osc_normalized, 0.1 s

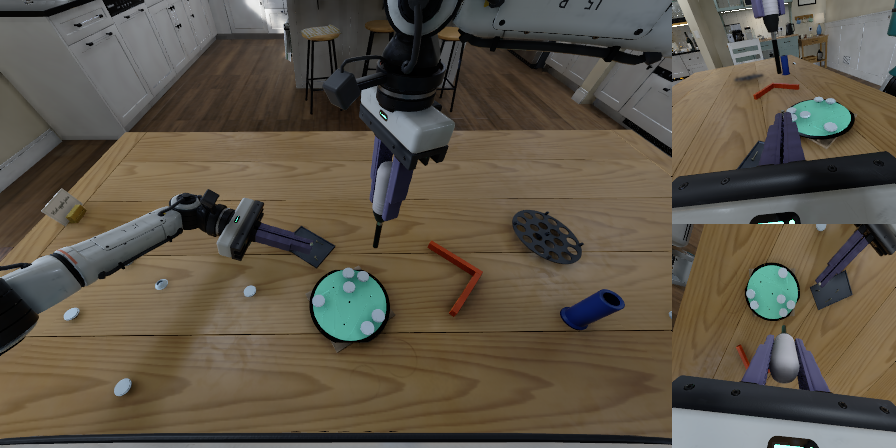R 440 -78 242, -1 0 -100, 93 37 -1, 33. L 466 63 84, -18 -96 -24, -98 18 0, 2. Base. Head 0 50. Camera 147 0 540, 64 0 -77, 0 -100 0

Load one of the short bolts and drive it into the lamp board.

[0.035, 0.137, -0.003, 0.005, -0.003, 0.150, 1.00, 0.000, 0.000, 0.000, 0.000, 0.000, 0.000, 0.99, 0.000, 0.000, 0.000, 0.000, 0.000]
